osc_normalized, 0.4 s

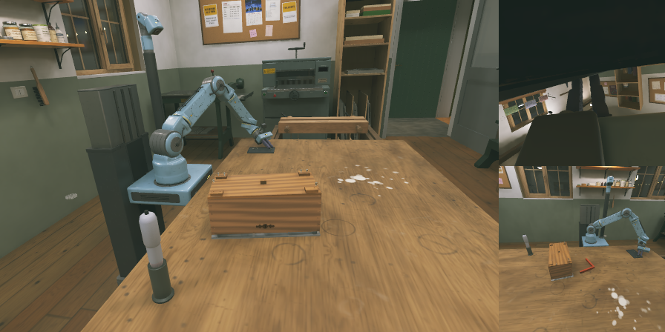R 456 419 17, 66 -47 -59, 57 82 -1, 11. Base. Camera 661 -1092 479, -20 91 -35, 98 19 -5

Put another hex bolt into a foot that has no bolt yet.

[0.000, 0.000, 0.000, 0.003, -0.007, 0.001, 1.00, 0.000, 0.000, 0.000]
